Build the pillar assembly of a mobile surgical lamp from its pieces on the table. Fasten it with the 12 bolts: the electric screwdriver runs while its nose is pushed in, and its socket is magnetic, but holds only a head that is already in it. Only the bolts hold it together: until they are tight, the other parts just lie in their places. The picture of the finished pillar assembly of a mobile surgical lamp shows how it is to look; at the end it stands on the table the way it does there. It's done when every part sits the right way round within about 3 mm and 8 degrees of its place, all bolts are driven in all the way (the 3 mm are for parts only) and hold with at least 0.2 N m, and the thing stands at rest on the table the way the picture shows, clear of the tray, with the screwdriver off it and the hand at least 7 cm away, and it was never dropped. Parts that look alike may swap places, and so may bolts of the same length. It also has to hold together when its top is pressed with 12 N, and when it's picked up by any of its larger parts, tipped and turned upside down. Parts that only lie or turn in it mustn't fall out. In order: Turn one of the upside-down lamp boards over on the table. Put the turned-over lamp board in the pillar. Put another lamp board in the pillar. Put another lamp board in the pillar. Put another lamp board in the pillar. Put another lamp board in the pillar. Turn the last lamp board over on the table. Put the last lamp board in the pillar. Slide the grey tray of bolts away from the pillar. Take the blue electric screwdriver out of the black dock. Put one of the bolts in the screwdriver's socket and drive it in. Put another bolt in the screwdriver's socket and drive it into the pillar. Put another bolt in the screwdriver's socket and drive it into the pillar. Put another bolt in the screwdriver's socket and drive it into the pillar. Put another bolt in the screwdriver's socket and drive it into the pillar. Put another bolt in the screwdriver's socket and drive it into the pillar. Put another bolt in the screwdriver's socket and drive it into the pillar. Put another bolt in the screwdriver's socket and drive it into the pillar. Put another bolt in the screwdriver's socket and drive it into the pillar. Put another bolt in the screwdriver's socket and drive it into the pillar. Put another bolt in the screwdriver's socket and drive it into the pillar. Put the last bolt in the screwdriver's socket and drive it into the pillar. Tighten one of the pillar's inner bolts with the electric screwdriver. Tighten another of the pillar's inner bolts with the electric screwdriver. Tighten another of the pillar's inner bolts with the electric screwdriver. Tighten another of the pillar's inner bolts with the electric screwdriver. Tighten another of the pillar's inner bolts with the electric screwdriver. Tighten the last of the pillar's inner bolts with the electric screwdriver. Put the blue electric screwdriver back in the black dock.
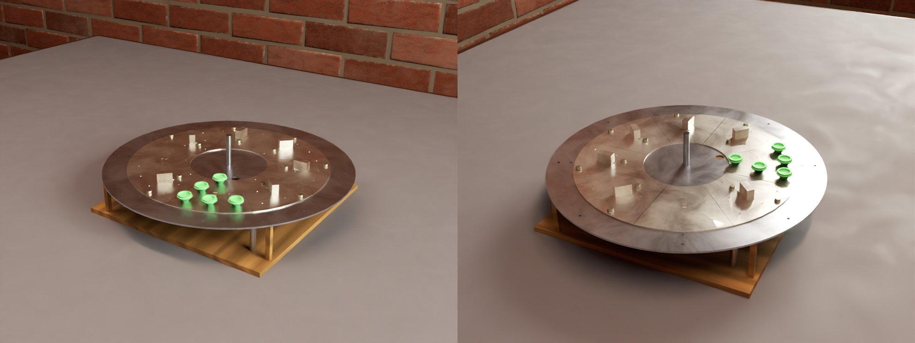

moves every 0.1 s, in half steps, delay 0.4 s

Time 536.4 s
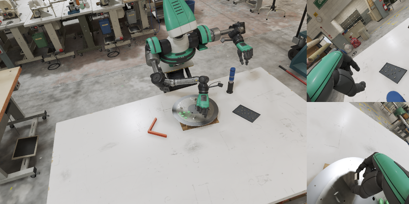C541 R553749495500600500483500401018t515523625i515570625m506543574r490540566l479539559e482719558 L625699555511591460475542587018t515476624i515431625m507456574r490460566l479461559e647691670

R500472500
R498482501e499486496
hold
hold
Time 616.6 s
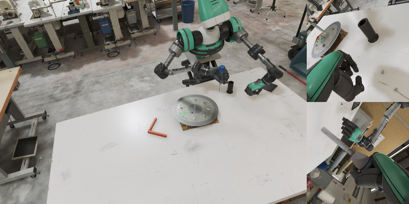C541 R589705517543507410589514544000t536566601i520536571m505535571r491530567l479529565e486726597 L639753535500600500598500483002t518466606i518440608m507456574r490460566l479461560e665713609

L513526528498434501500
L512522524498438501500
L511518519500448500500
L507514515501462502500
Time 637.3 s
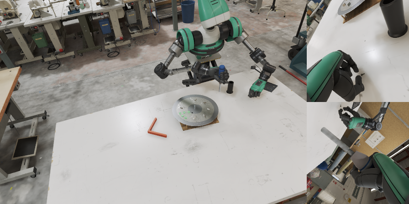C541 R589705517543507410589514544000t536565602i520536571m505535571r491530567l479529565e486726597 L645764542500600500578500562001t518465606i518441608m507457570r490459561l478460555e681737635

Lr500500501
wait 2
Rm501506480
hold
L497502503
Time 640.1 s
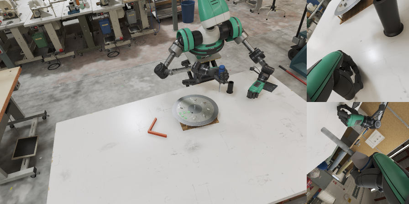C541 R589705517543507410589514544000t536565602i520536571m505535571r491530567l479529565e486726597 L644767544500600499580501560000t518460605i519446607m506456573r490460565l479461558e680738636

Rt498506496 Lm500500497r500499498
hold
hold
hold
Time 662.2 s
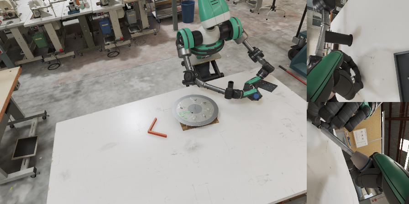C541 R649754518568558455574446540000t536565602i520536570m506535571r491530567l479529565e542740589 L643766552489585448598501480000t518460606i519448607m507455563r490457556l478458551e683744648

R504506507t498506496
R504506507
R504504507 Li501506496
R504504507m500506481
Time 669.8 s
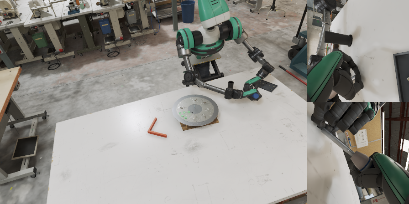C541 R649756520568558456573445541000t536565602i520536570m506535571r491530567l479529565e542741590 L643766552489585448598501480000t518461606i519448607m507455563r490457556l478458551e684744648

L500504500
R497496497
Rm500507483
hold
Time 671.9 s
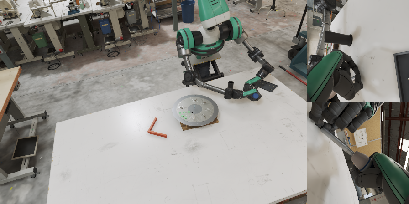C541 R649755519568558454574446540000t536565602i520536570m505535571r491530567l479529565e542741590 L643766552489585448598501480000t517461606i519448607m507455563r490457556l478458551e683744648

Lt500506501i499495501
L500502500i499495501
Lt501504501i499496501
hold
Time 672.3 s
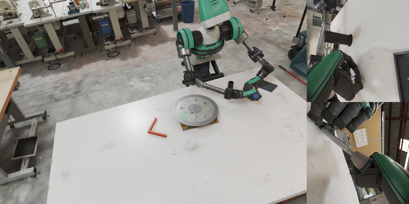C541 R648755519568558454574446540000t536565602i520536570m506535571r491530567l479529565e542741589 L643766552489585448598501480000t517462605i519447606m507455563r490457556l478458551e683744648

Rm500508484 Li499496502m500501505r500502505l500502504
R500496500 Lt501500500i500499501m500502511r500503510l501503509
R497486487 Lt501497499i500502500m500501508r500502507l501502506
R490474469 Lt501495498i501505499m500500501r500499500l501500500
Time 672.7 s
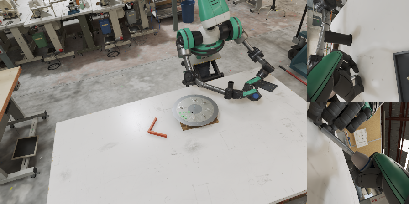C541 R649755519568558455574446540000t536565602i520536570m506535571r491530567l479529565e542741589 L643766552489585448598501480003t517467605i519442606m507455563r490457556l478458551e683744648

R469460463497502503500e481476477 Lm500500497r500500497
R445450468492504506500 Lt500501502i500497502m499500503r500501503l500500502
R429442473489506506500 L501496502i499495503m499499503r500501503l500501503
R425436479489506506500 L501490502m500499503l500500502
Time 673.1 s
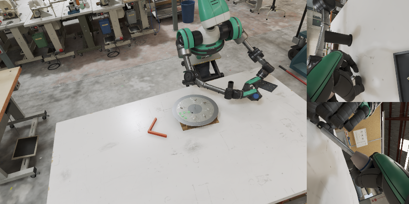C541 R648753517568558455574446540000t536565602i520536570m505535571r491530567l479529565e543740589 L643766552489585448598501480001t518465605i519442606m507457572r490460564l479461558e683744648

R422438478488506507500 L505486503502500499500i499496502m500500502r500500501l500500501
R420440475488506507500m500506483 L509482505504500499500i500499500
R414444478485506507500e434480495 L516486510509500498500i500501499
R409446482484508508500 L523490512512502498500
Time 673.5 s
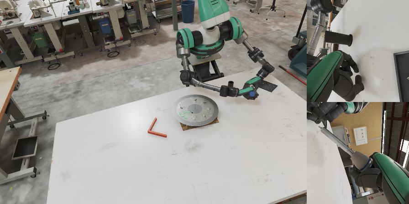C541 R636743510564557449576450541000t536565602i520536570m505535571r491530567l479529565e535736585 L643766552489585448598501480001t518465606i519441608m506456573r490460565l479461559e684744648

R404456491482510510500m500506482 L526496512514502499500
R401466496481510511500 L527498514516502497500
R399472498478510511500t498505497 L528500515517502496500
R399472498476512512500e422486531 L532498517517502496500
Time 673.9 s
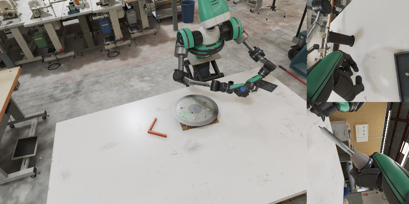C541 R618730504559554440581459542000t536565602i520536570m505535571r491530567l479529565e521733583 L646763554490587452598500480002t518466607i518439608m506457574r490460566l479461559e685742647

R399474500477512513500 L535498518519500495500
R399474500477512513500 L535498518519500495500
R399474500476512512500 L537500516517502496500
R399472500476512512500 L537500516517502496500
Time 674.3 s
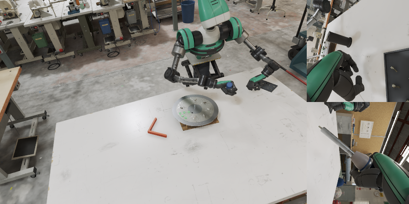C541 R594722503548546425588474541000t536565602i520536570m505535571r491530567l479529565e501731589 L653763557491593464598501479002t518466607i518440608m506457574r490460566l479461559e687738645

R400472502476512512500e436472545 L535498518519502495500
R400474502477512513500 L534498516519502495500
R401474499477512513500 L531498516515502496500
R399474498476512512500m500506481 L527500514515500496500e511482494
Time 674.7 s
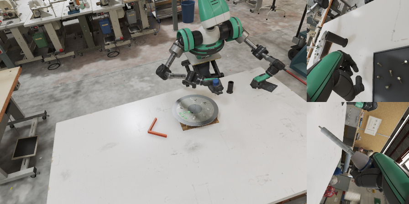C541 R574717503539536415592487537000t536565602i520536570m505535571r491530567l479529565e489728595 L660763561494597475598501478002t518466607i518440608m506457574r490460566l479461559e689736644

R397480497476512512500 L524500514515500496500
R397486497478512511500 L523498512512502498500e511478494
R404502497482510510500t497505497 L520498509509502498500
R414520493488508507500 L519498507507500496500e510482497
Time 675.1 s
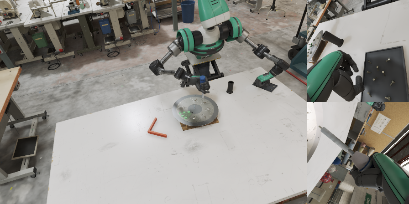C541 R553711502529523407595502530000t536565602i520536570m505535571r491530567l479529565e476722606 L667763565496599487597501477002t518466607i518440608m506457574r490460566l479461559e690733642

R437534493493506504500 L514500507507500496500
R461534493497504503500 L514500504506500498500e509484495
R479522497i502508486m499507483
R492508499
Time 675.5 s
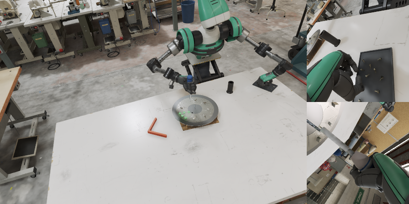C541 R532709502521510403597513522000t536565602i520536570m506534570r491531566l479529565e471723616 L672763567499600496597500476002t518465607i518440608m506457574r490460566l479461559e692728641

hold
Rt498503499m500507483
Rt498501500
Rt499500500
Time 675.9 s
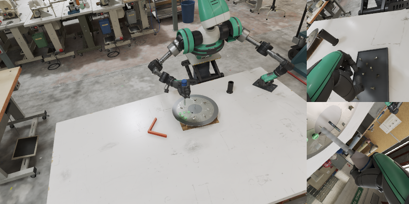C541 R525715501519507402597515520000t536565602i520536570m505534570r491531566l479529565e473729620 L674763568500600499597500476002t518465607i518440608m506457574r490460566l479461559e694726640

hold
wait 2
Rm500508484r499510484
hold
hold
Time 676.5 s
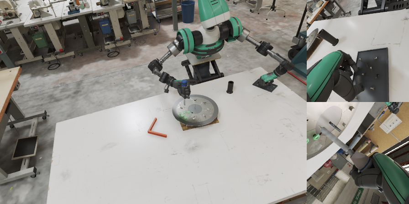C541 R525715501519507402597515520000t536564603i520536570m505534570r491530566l479529564e473729620 L674763568500600499597500476002t518465607i518440608m506457574r490460566l479461559e694726640

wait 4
Rm500508485
hold
R498500501
R497508500502500499500i501508487
R494512499
R496512498
R497508500
Rt498502499l499510483
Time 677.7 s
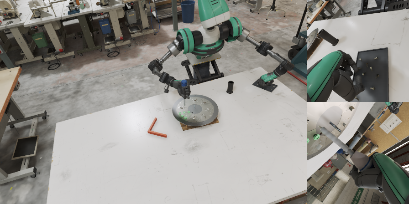C541 R524716501519507402597514520000t536563603i520536570m506534570r491530566l479529564e473729620 L674763568500600499597500476002t518465607i518440608m506457574r490460566l479461559e694726640

Rt498503499
Rt497503498
R500498500t498502499
hold
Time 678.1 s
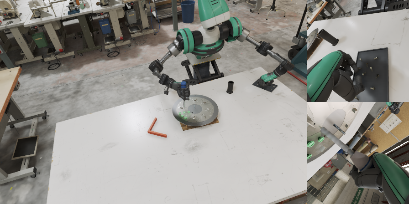C541 R524718500519507402597514520000t536564603i520536570m506534570r491530566l479529564e474731620 L674763568500600499597500476002t518465607i518440608m506457574r490460566l479461559e694726640

hold
hold
hold
Rm499508486
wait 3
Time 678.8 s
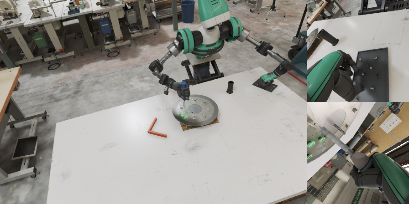C541 R524718500519507402597514520000t536564602i520536570m506534570r491530566l479529564e474731620 L674763568500600499597500476002t518465607i518440608m506457574r490460566l479461559e694726640

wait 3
Rm500508485
hold
R500502500
R499506498
R500506500
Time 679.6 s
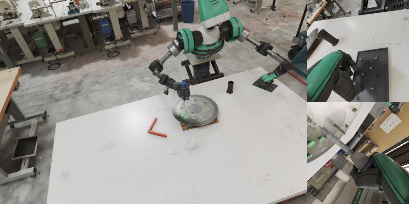C541 R524718500519507402597514520000t536564602i520536570m505535571r491531566l479529564e474731620 L674763568500600499597500476002t518465607i518440608m506457574r490460566l479461559e694726640

R500504500
R498502501
hold
R498498501
R500498500m500508486
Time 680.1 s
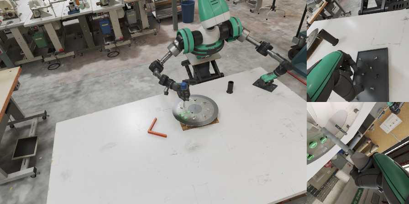C541 R524720500519507402597514520000t536564602i520536570m505535571r491531566l479529564e474732620 L674763568500600499597500476002t518465607i518440608m506457574r490460566l479461559e694726640

R502498499
R503498500
hold
R503500503
R500502503
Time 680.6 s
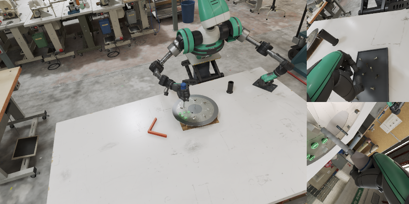C541 R523720500519507402597514520000t536564602i520536570m505535571r491531566l479529564e475732620 L674763568500600499597500476002t518465607i518440608m506457574r490460566l479461559e694726640

hold
R500500500
R500498500
hold
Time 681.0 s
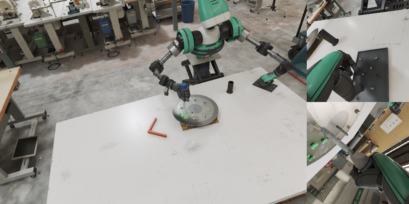C541 R524720500519507402597514520000t536564603i520536570m505535571r491531566l479529564e475732620 L674763568500600499597500476002t518465607i518440608m506457574r490460566l479461559e694726640

hold
hold
hold
hold
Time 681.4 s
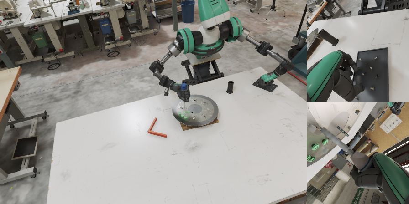C541 R524721500519507402597514520000t536564603i520536570m505535571r491531566l479529564e475732620 L674763568500600499597500476002t518465607i518440608m506457574r490460566l479461559e694726640

hold
Rl500510484
hold
R498498501r498510485
R498500501e497496503
hold
R500500500
Rl499510484
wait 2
Rr499510484
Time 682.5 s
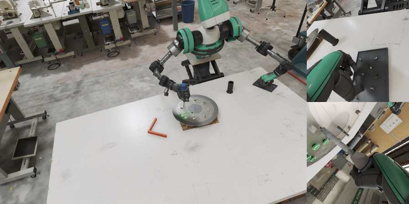C541 R524721500519507402597514520000t536564603i520536570m505535571r491531567l479529564e475732620 L674763568500600499597500476002t518465607i518440608m506457574r490460566l479461559e694726640

hold
hold
R500500500
R500504500
R500510500
R502514499
R500514497m501508485
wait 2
Rr499510484
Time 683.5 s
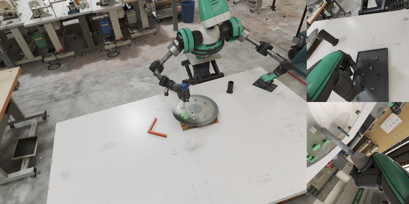C541 R524722500519508402597514520000t536564603i520536570m505535571r491531567l479529564e475732620 L674763568500600499597500476002t518465607i518440608m506457574r490460566l479461559e694726640

R500508500497500500500m500508485
hold
hold
hold
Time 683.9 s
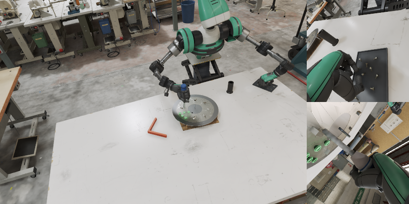C541 R524722500519509402597514520000t535564603i520536570m506535571r491531566l479529564e475732620 L674763568500600499597500476002t518465607i518440608m506457574r490460566l479461559e694726640

hold
Rr500510484
Ri501508486
hold
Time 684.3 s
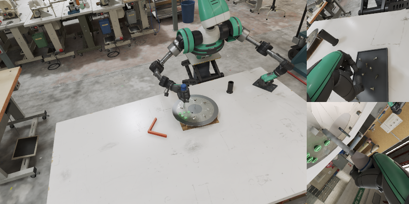C541 R523722500518508402597514519000t535564603i520536570m506535571r491531566l479529564e475732620 L674763568500600499597500476002t518465607i518440608m506457574r490460566l479461559e694726640

hold
R500502500
R500496503
Rr499509484
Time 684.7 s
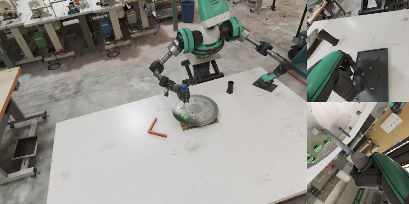C541 R523722500518508402597514519000t535564603i520536570m506535571r491531567l479529564e475732620 L674763568500600499597500476002t518465607i518440608m506457574r490460566l479461559e694726640

hold
hold
hold
Rm499508485
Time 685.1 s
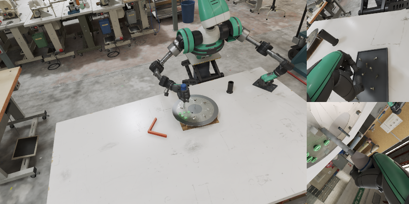C541 R523722500519508402597514520000t535564603i520536570m506535571r491531567l479529564e475732620 L674763568500600499597500476002t518465607i518440608m506457574r490460566l479461559e694726640

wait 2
R500500500
Ri502508486m500508485
R507500502499500506500r499509484
R521500503495500519500e483476498
R532500507493500529500t499502499
R535504508494500534500
R529504507495500528500
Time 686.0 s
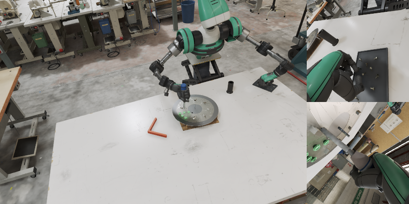C541 R524722500519508402597514520000t535564603i520536570m505535571r491531566l479529564e475732620 L674763568500600499597500476002t518465607i518440608m506457574r490460566l479461559e694726640

R519502505497500518500e488470495
R510498502498498510500
R504494502
R494486499501500494500
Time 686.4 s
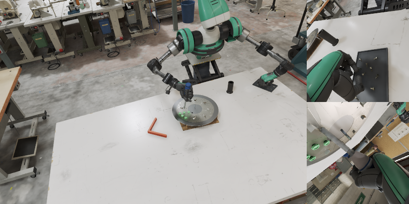C541 R530722501517508402592535518000t536564603i520536570m505535571r491531566l479529564e470723619 L674763568500600499597500476002t518465607i518440608m506457574r490460566l479461559e694726640

R479474497503500482500m500508485
R468468496505500472500
R464472494507500468500e514528504
R469482494507500474500
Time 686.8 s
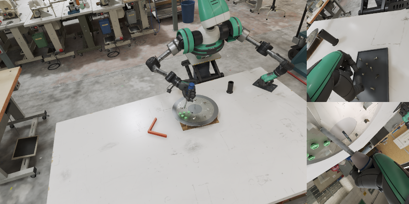C541 R532722501517507402590540518000t536564603i520536570m505535570r491531566l479529564e469721618 L674763568500600499597500476002t518465607i518440608m506457574r490460566l479461559e694726640

R485490497504500486500i501508487
hold
hold
hold
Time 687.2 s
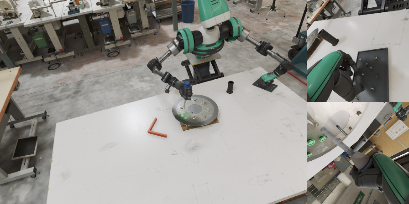C541 R526717500518507402596523519000t536564603i520536570m505535570r491531566l479529564e472727619 L674763568500600499597500476002t518465607i518440608m506457574r490460566l479461559e694726640

Rr498509484
hold
hold
hold
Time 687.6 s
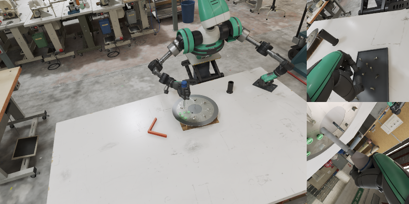C541 R524716500519507402597516519000t536564603i520536570m505535570r491531566l479529564e473729619 L674763568500600499597500476002t518465607i518440608m506457574r490460566l479461559e694726640

hold
hold
hold
Rr499510484
hold
hold
hold
hold
hold
hold
hold
hold
hold
hold
Rr499510484
hold
hold
hold
hold
Rl499510483
hold
hold
hold
hold
Rm500508486
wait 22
L500500503500504500500
L502500509500516500500e503488495
L503502513500530500500e507480489
L503506516500534500500e507478489
L501510514501530502500e505482491
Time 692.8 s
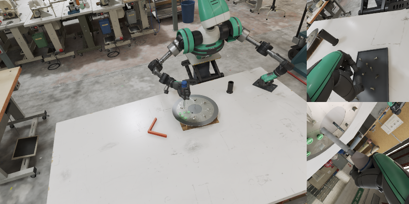C541 R524716500518507402597516519000t536564603i520536570m505535570r491531566l479529564e473728619 L674763568500600499597500476002t518465607i518440608m506457574r490460566l479461559e694726640

L501510507500518500500
L503512503500508500500e502492496
Ri501508486
L501502502
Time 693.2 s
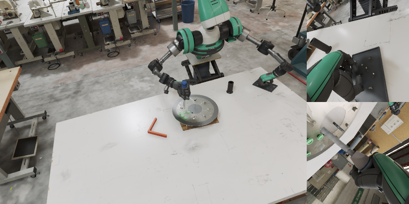C541 R524716500518507402597516519000t536564603i520536570m505535570r491531566l479529564e473729619 L674765571499600500589500454002t518465607i518440608m506457574r490460566l479461559e695721638

hold
hold
Li500500501
Lt500498500i500502501
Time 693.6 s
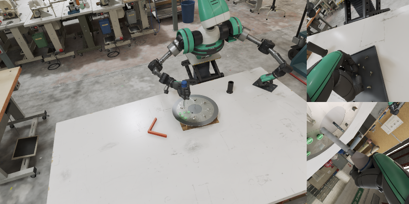C541 R524716500518507402597516519000t536564603i520536570m505535570r491531566l479529564e473728619 L674766571499600500587500451002t518465606i518440607m506457574r490460566l479461559e695720638

L500504500t499496500i500504501
L500506500i500505500
Lt500497500i501505500
L503502500i500504500
Li500504501
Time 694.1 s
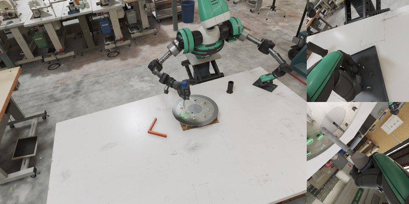C541 R524716500518507402597516519000t536564603i520536570m505535570r491531566l479529564e473729619 L674766571499600500587501451001t518465606i518441608m506457574r490460566l479461559e695720638

L501504502t500497500
L501506502t500496500
L501514502t500499499i500501499
Lt501497497i501503497m500500497r500499498l500499498
